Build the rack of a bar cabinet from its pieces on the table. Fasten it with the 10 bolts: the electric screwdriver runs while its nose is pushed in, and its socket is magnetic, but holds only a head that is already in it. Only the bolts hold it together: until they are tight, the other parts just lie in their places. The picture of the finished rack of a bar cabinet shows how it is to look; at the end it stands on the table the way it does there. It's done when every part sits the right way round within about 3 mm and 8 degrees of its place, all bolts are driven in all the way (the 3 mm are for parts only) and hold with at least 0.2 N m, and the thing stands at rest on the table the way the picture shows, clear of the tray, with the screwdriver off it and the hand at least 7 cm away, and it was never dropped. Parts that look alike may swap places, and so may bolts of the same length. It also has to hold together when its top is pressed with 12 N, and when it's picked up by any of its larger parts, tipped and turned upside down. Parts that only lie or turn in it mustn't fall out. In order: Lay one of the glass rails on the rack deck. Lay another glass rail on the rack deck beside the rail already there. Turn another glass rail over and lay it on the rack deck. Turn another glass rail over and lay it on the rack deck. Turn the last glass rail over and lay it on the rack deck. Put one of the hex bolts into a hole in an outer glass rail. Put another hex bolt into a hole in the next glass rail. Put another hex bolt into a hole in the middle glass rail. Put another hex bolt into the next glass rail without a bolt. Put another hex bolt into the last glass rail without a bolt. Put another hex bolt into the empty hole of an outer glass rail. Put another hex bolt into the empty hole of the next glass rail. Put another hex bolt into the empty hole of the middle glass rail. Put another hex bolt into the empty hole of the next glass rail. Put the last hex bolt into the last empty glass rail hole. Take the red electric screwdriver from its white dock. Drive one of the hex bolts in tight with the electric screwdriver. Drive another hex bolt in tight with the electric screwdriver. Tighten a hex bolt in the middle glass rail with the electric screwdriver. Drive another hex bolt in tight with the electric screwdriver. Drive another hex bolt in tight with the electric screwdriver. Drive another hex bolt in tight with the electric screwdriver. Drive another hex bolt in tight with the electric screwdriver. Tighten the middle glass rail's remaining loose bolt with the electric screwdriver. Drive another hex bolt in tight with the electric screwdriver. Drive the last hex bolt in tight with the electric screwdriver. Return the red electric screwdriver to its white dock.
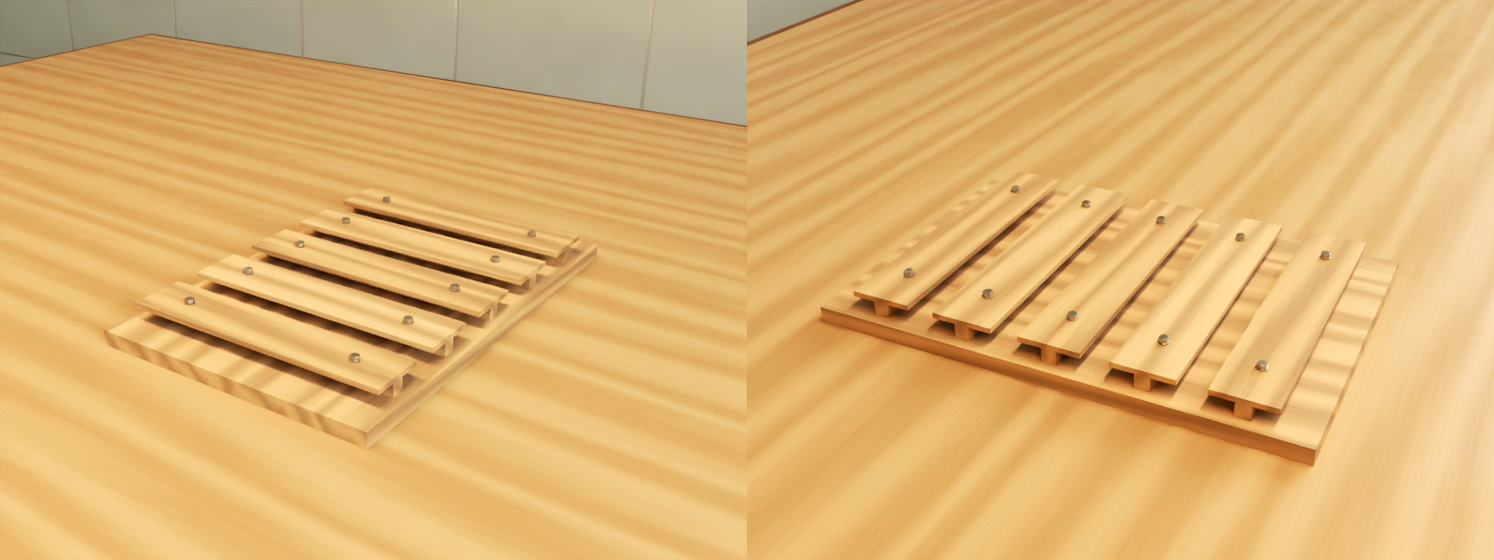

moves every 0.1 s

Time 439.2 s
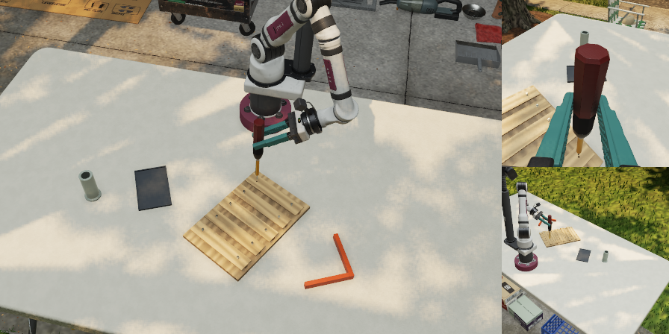C550 R506757487409540495495501600028

hold
hold
hold
hold
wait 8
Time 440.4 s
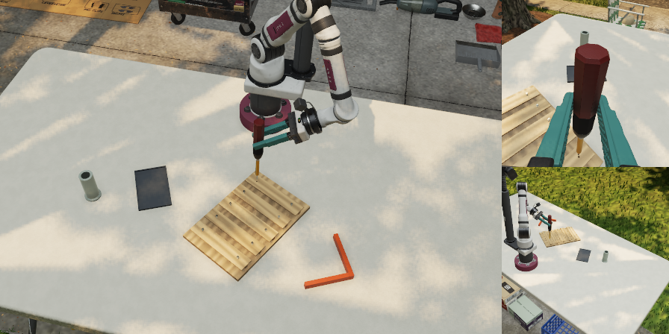C550 R506757487409540495495501600028

hold
hold
hold
hold
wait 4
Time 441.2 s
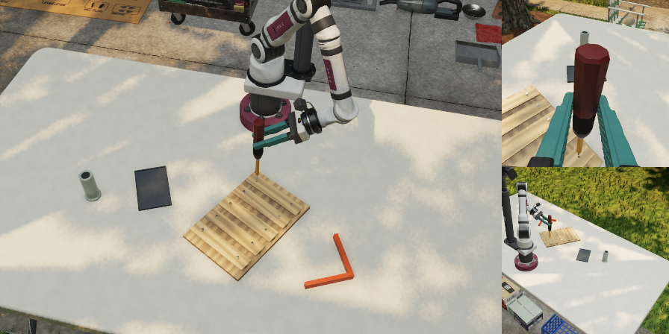C550 R506757487409540495495501600028

hold
hold
hold
hold
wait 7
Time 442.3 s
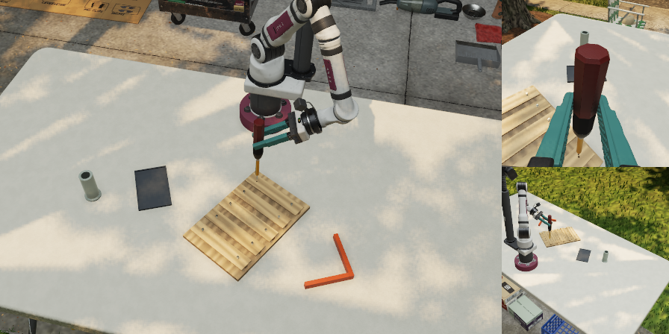C550 R506757487409540495495501600028

hold
hold
hold
hold
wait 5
